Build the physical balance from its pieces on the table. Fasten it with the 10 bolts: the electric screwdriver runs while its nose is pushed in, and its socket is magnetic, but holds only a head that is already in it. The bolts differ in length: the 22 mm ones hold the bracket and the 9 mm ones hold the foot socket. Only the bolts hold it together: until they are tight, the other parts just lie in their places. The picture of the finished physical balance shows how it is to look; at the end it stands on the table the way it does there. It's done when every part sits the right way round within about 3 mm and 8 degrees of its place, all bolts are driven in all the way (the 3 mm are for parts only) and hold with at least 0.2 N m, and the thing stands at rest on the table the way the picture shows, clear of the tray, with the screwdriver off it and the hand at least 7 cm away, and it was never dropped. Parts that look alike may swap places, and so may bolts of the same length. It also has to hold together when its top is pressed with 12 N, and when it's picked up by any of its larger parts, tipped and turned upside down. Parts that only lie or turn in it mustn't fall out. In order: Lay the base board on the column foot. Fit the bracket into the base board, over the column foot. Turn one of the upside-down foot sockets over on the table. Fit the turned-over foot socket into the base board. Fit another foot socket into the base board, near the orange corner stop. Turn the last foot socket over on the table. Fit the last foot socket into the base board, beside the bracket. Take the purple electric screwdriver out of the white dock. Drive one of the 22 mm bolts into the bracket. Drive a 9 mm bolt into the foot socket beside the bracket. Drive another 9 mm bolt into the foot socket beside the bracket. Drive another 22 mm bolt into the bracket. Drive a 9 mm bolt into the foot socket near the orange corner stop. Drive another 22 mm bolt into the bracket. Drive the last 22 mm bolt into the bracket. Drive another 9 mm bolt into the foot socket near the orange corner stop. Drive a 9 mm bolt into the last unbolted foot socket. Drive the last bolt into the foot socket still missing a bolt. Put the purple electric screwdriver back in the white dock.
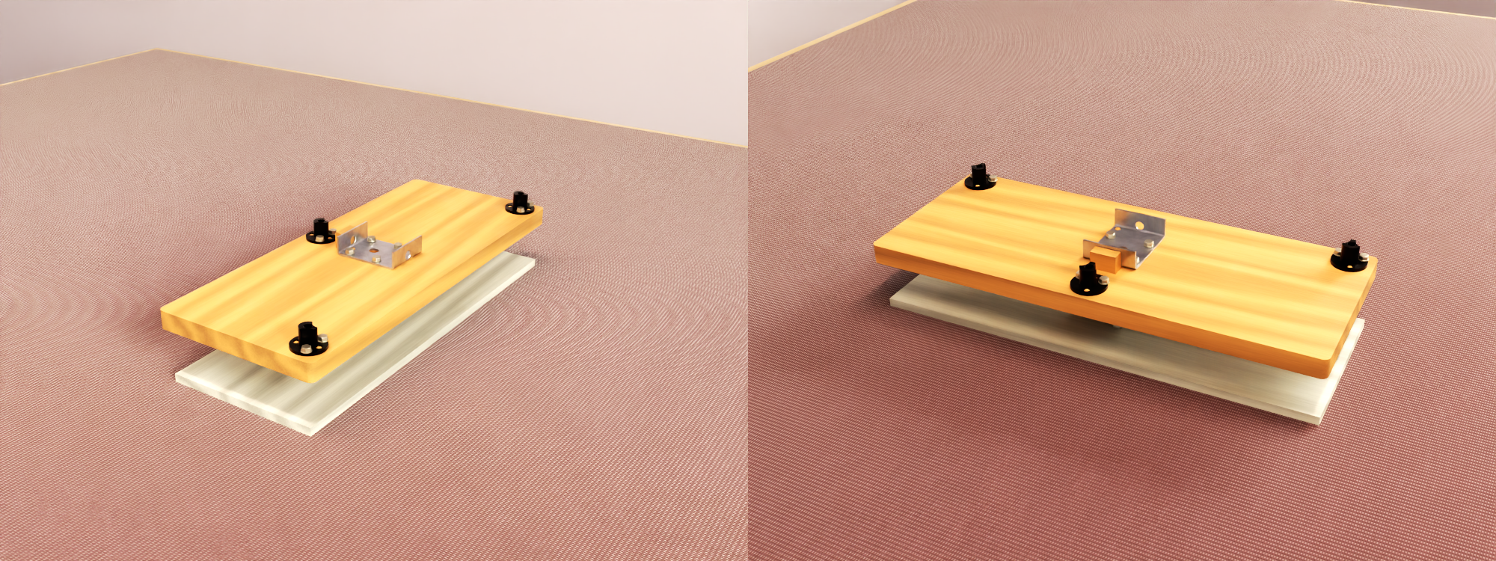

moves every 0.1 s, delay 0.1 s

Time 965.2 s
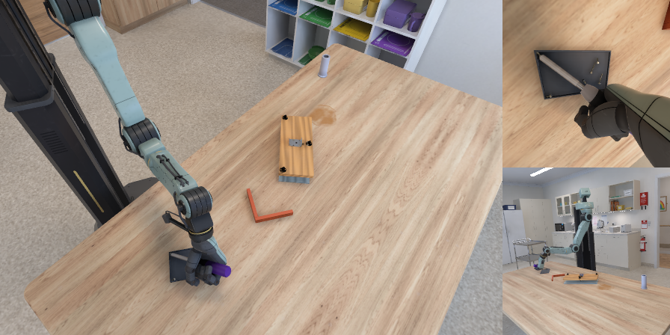C551 R461723320471539413550584520000t544576623i527549577m507548577r487545571e412681428

R494494503485507507500
R494494504486507507500
R495494504486507506500r499501497
R495494504485507507500
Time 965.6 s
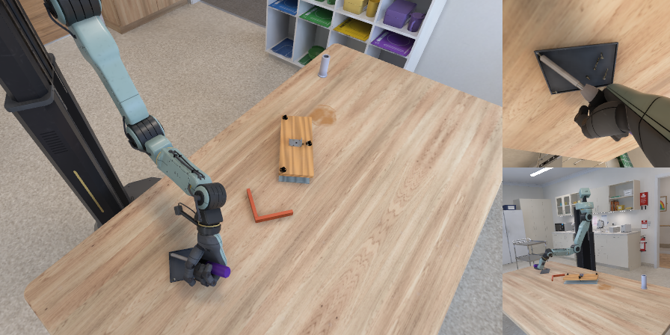C551 R459718320457516411542591496000t544576623i527549577m507548577r487545571e415682432

R495494505485507507500
R496494506486507507500
R497494506486507507500
R497494506486507507500
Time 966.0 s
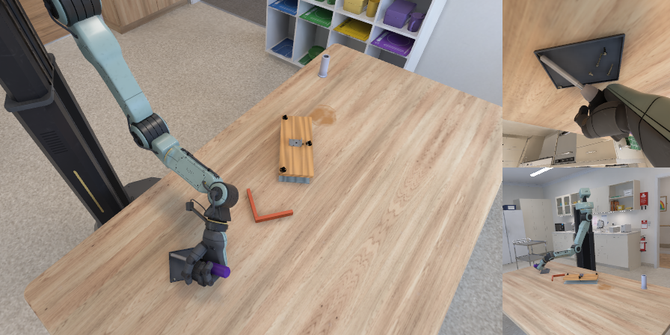C551 R457714321446492416530591472000t544576623i527549577m507548577r486545571e419680433

R496494506486507507500m499508496
R496494507487507506500
R496494506491504504500
R496496504
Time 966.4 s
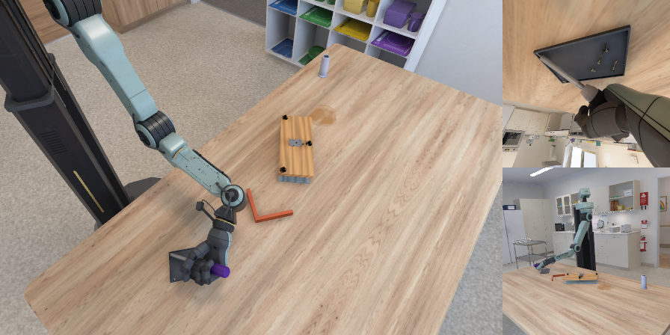C551 R456710323440473425519587454000t544576623i527549578m507548577r486545571e423678432

R497498503
R499499502502499500500
R501501500506497499500m500508495
R502503498510494497500r500502498
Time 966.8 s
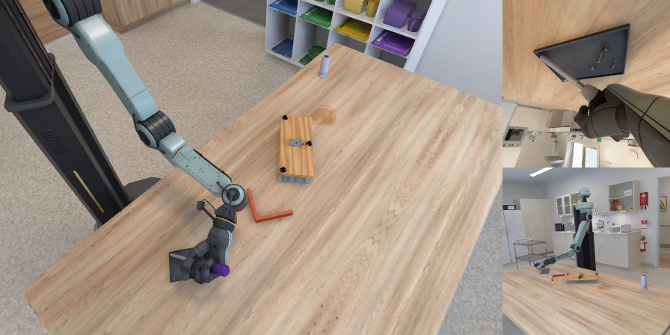C551 R456710323440476423521587456000t544576623i527549578m507548577r486545570e422678433

R502504496513492495500
R501505496515492493500
R502506496515492493500
R504506496515491493500
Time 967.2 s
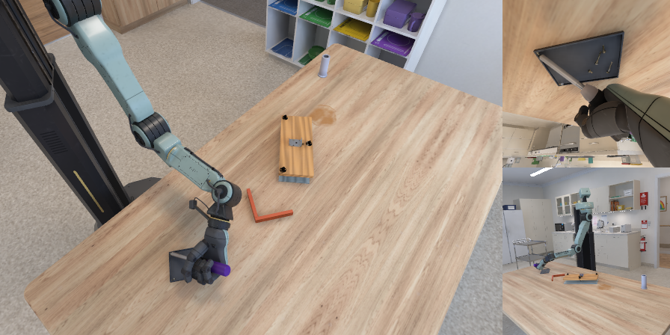C551 R458714321449497414533591477000t544576623i527549578m507548577r487545571e418681434

R504506496515491493500
R504506497515492492500
R503506498515492492500r501502497
R504506498514492492500
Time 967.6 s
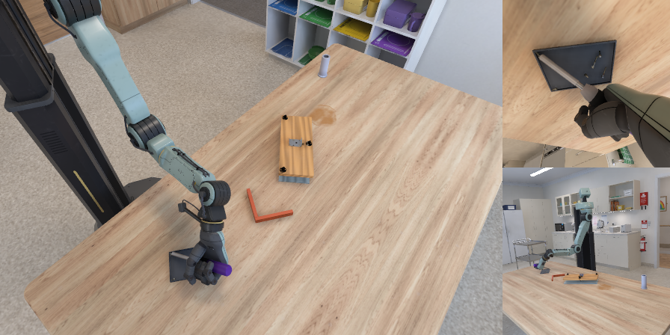C551 R460718320461521410545589502000t544576623i527549578m507548577r487545571e414682432

R505506498514492493500
R505506498515492493500
R505505499515492492500
R505504500515492492500r499502497
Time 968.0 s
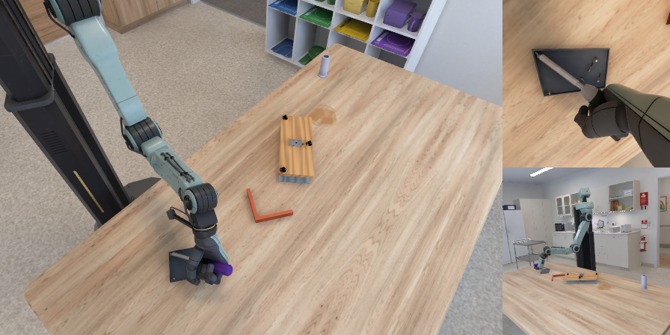C551 R463722320476543413552581526000t544576623i527549578m507548577r487545571e413680427

R505505501515492492500
R505505501514493493500
R503503500509495496500
R500500500504498498500m501508495
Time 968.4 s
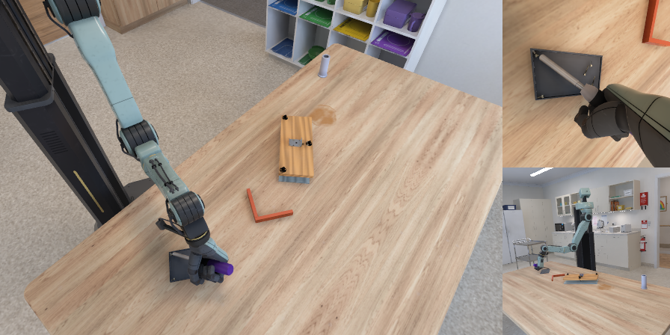C551 R466725320489559420555570545000t544576623i527549578m507548577r487545571e412678421

hold
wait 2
Rr500501497
Rm500508496
hold
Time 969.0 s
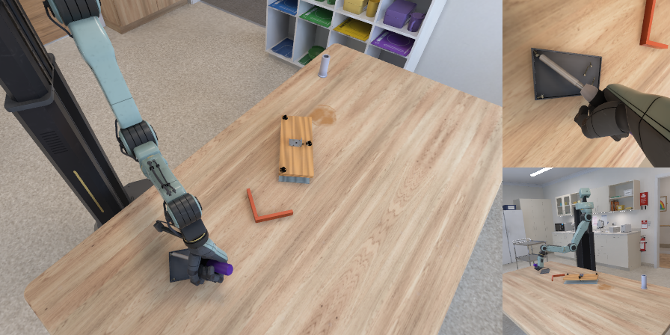C551 R466725321489560421555570545000t544576623i527549578m508548577r487545571e412677421

Rm499508496
hold
hold
Rm500508495
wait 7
Rr499502498
hold
hold
hold
Rr500502497
hold
hold
hold
hold
Rr500502497
hold
hold
hold
hold
hold
Ri500507492
hold
hold
hold
hold
Rr501501497
hold
R496501497501504500500
R489504491501510501500
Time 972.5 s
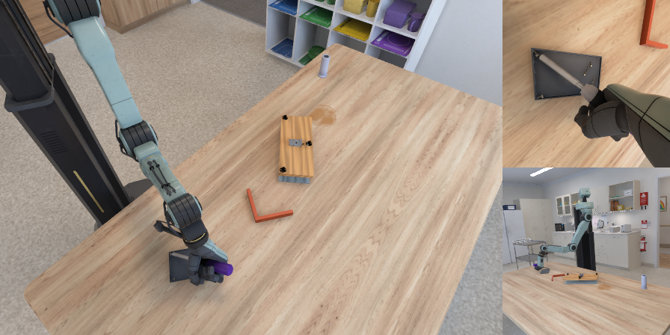C551 R466725320489560421556570545000t544576623i527549577m507548577r487545571e412677421

R484506488501513501500r500501497
R482507488501514500500i501507493
R486504491500511500500r499501497
R493501498500505500500
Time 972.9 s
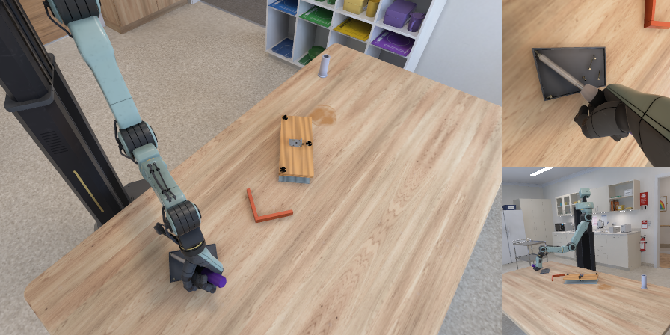C551 R458727315473561425563570534000t544576623i527549577m507548577r487545571e412675417

R497501502
R498501503
R496499503497502501500
R494496502492505506500
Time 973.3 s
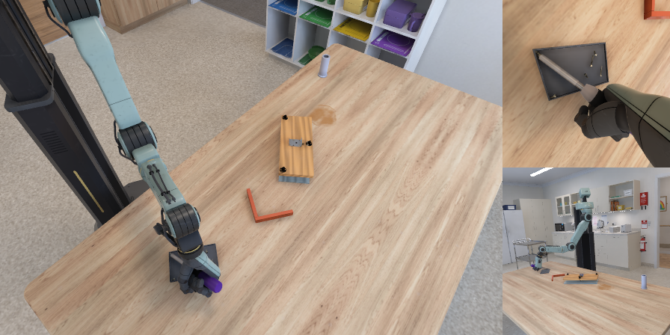C551 R457727315470560426563571532000t544576623i527549577m507548577r486545571e412675418

R493494502489506509500
R494493502488507509500
R495493502487507509500i501507493r500502497
R495493503487507510500
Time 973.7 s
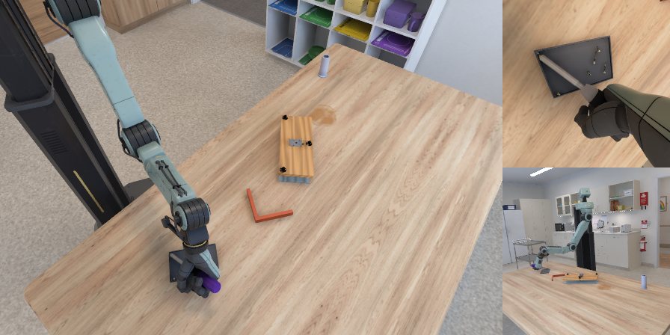C551 R454724315455544422556582514000t544576623i527549577m507548577r486545571e415676422

R496494504487507510500
R496494505487507510500
R496494505488507510500m500509496
R497494505488507509500
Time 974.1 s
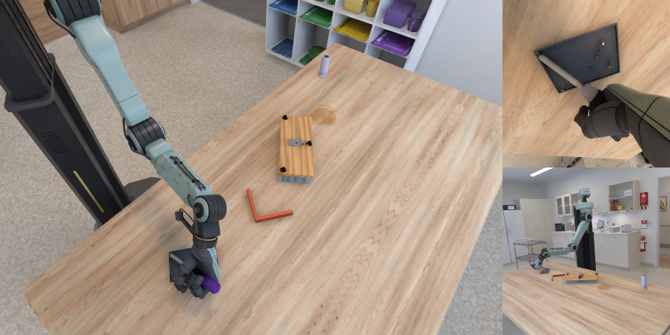C551 R451720315441521422543590492000t544576623i527549577m507548577r487545571e419676424

R497493505487507509500
R498493506487507510500
R499493506487508510500
R499493506488508510500e516493497
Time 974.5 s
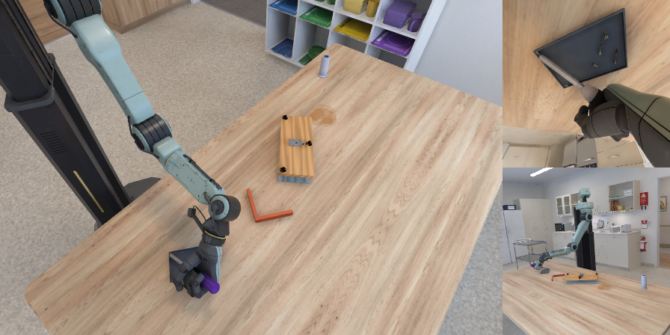C551 R450715317431498428527592472000t544576623i527549578m507548577r487545571e425672423

R499494507489507509500
R499495507489506508500m500508495
R500495506490506507500
R499496506494503504500
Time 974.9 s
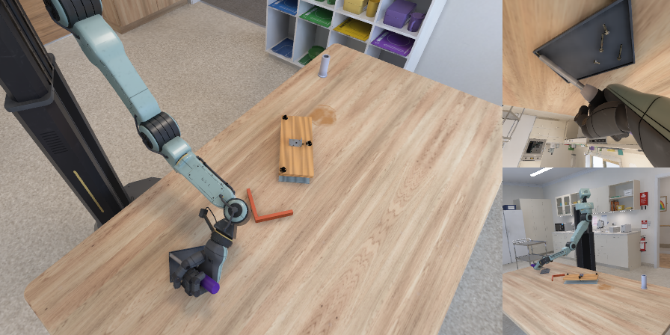C551 R449711319425476438510588454000t544576623i527549578m507548577r487545571e433666420

R498496505498501501500
hold
R500499501501500500500
R502501499505497497500
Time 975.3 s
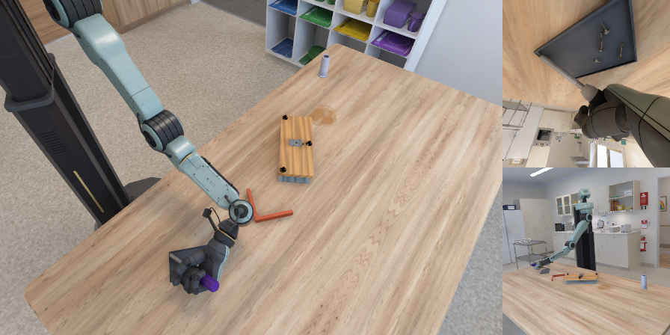C551 R449710320424472441508586450000t544576623i527549578m507548577r487545570e433666420

R503503496509494494500
R502504495512493491500r501502498
R502504494512492490500
R502505495512492490500
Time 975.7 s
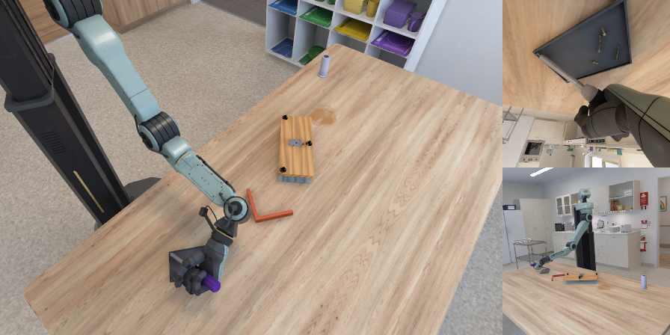C551 R450712318428488432520591463000t544576623i527549578m507548577r487545571e427673424

R502506495513492490500
R503506495513492489500r499501497
R503506496512492489500
R503506497512492490500
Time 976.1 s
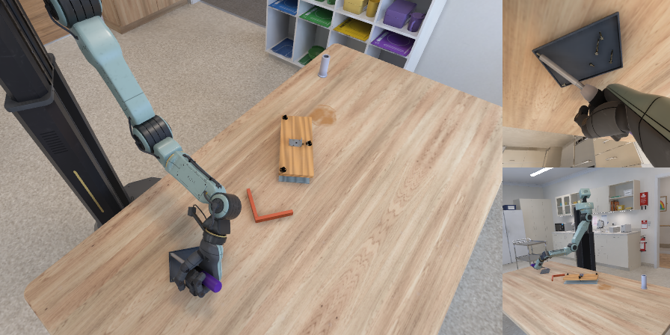C551 R452716315437512423537591484000t544576623i527549578m507548577r487545571e421676424

R503507497512492490500
R503506497513492489500
R503506498513492489500
R504506498513493489500
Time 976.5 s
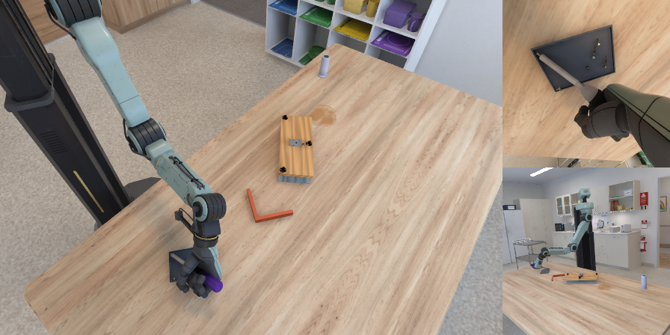C551 R454721314451535421551586506000t544576623i527549578m507548577r487545571e416677422

R505506499513493490500
R505505499513492490500
R505505500512493490500
R503503500508496493500
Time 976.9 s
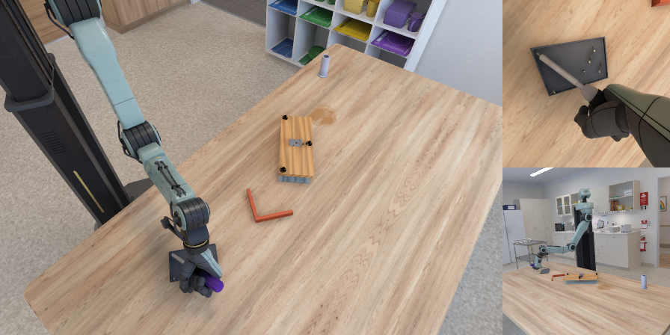C551 R458724314467556424561574527000t544576623i527549578m507548577r487545571e414676417

hold
hold
hold
hold
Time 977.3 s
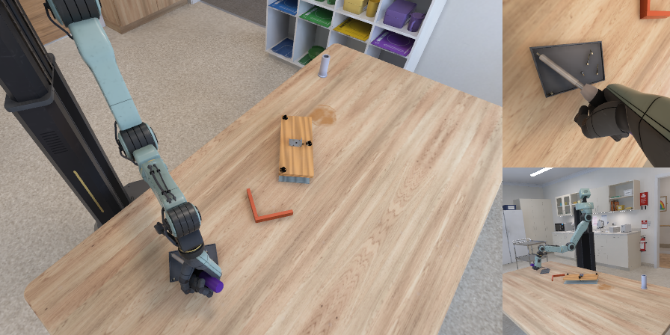C551 R458725314471560426563570532000t544576623i527549578m507548577r487545571e413675416

Rr500502498
hold
hold
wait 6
Rr500501497
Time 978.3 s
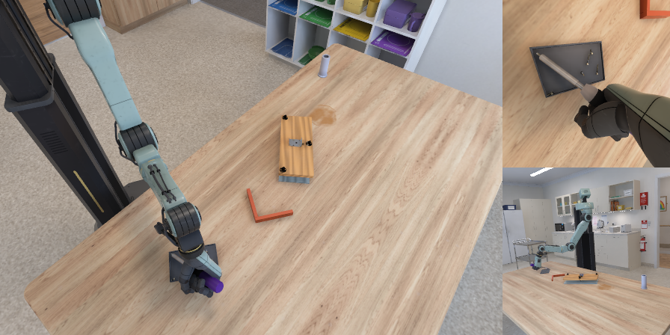C551 R458725314470560426564570532000t544576623i527549578m507548577r487545571e413675416

hold
hold
Ri500507492
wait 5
Rm499508495
hold
hold
Ri501507493
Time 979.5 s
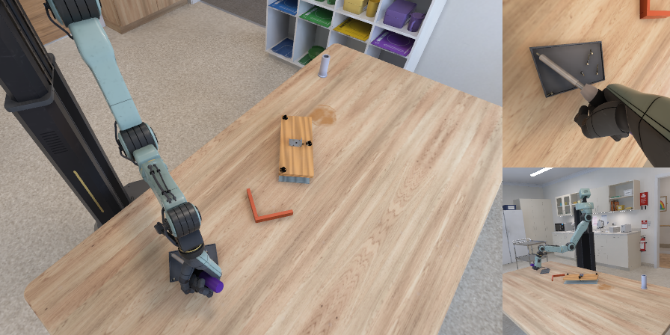C551 R458725314470560426564570532000t544576623i527549577m507548577r487545571e413675416

hold
hold
hold
Rm500508496
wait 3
Rm500508495
hold
hold
Rr500502498
hold
Rm501508496
hold
R500498501
R505493505500498498500
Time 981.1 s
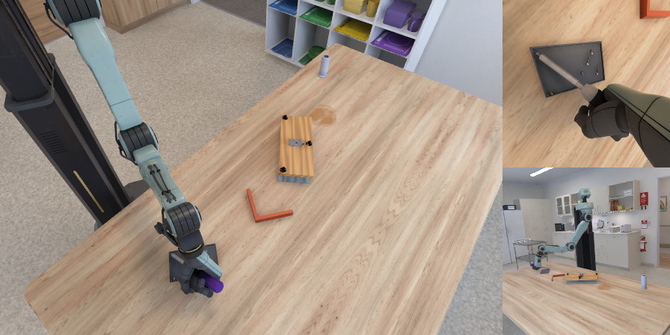C551 R458725314470560426564570532000t544576623i527549578m508548577r487545571e413675416

R512487510499497496500m500508495
R517484516499496494500
R521484520499495493500
R525485523499494491500m499508495
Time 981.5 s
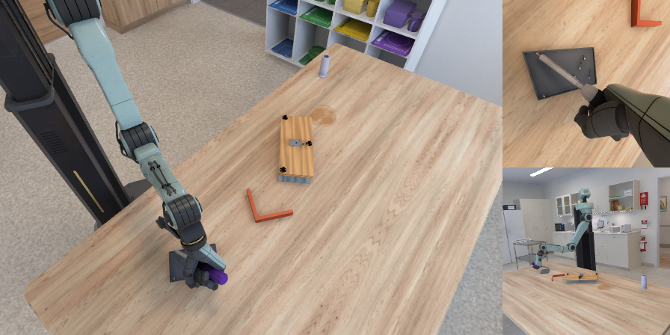C551 R464720319479561424566566534000t544576623i527549578m508548577r487545571e412678421

R529485527499494490500
R529484529498493490500r499501497
R528483529498493489500
R528483530498493489500
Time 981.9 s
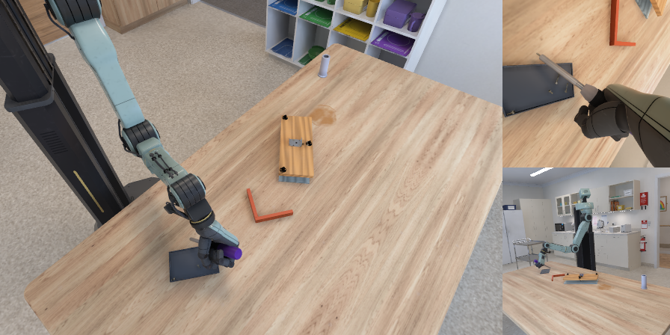C551 R478713331496560420572557539000t544576623i527549577m507548577r486545571e411683429

R529483531498492489500
R528484531498492489500r500502497
R528484531499492489500
R528484531499492489500
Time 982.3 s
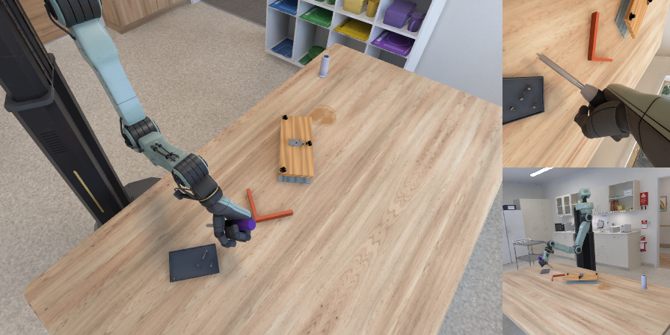C551 R491706345515557419576546546000t544576623i527549577m507548577r486545571e409686437

R526484532498492489500
R526483533498492488500r500502497
R527483534498492488500
R527483533498492489500
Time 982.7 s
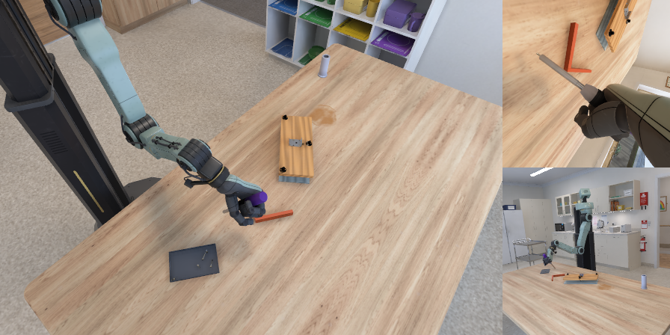C551 R504698360533550420577535554000t544576623i527549577m507548577r486545571e406689444

R526483532498492489500r501502497
R525484532498491488500
R524483533498491488500m500508496
R522483533498492488500
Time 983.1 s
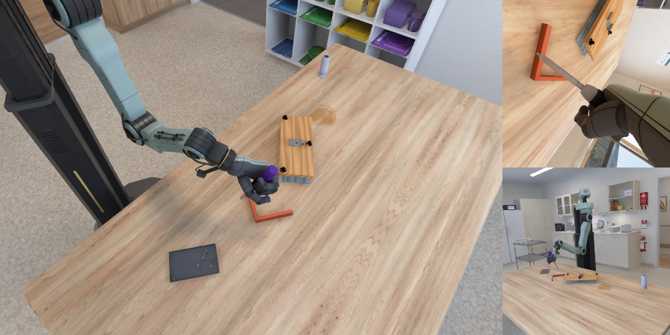C551 R516690374551540423575523562000t544576623i527549577m507548577r487545571e404691449

R522484534498491488500
R522484534498491488500r499501497
R522483533498491487500
R524483534497491487500
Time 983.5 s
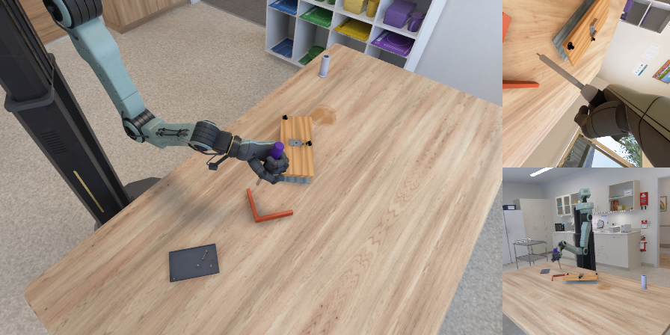C551 R526683390566526429570512570000t544576623i527549577m507548577r487545571e402692453

R525485535497491488500
R521490531498491489500
R516495525498492490500
R510503519499494493500
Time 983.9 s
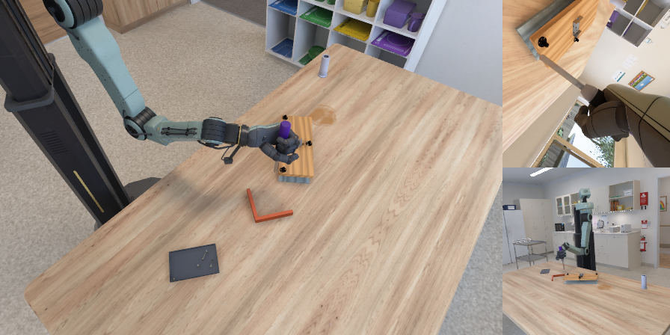C551 R537677404578510438562503578000t544576623i527549577m507548577r486545571e402692456

R506509513499496495500
R503513508
R500514503
R499509501
